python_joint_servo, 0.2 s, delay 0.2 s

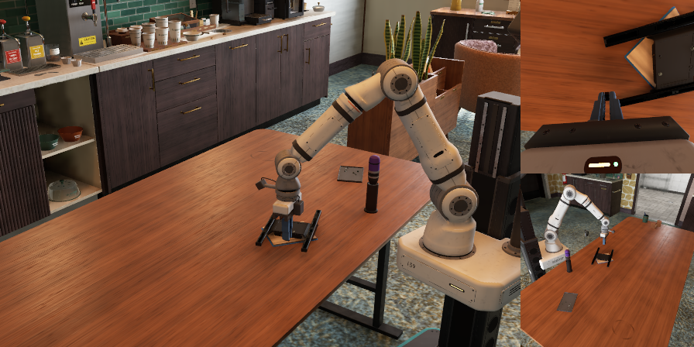R joints 37 24 111 0 45 27, 447 -290 79, 0 0 -100, -90 -44 0, 7. Torso joints 380. Base. Camera 1498 866 930, -59 -71 -39, -77 64 0
arm.servo_j([0.644, 0.421, 1.944, -0.002, 0.779, 0.469])
arm.gripper.move(0.007)
torso.move(0.380)
base.move(0.000, 0.000, 0.000)

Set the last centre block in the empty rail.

arm.servo_j([0.750, 0.443, 1.898, 0.000, 0.795, 0.791])
arm.gripper.move(0.000)
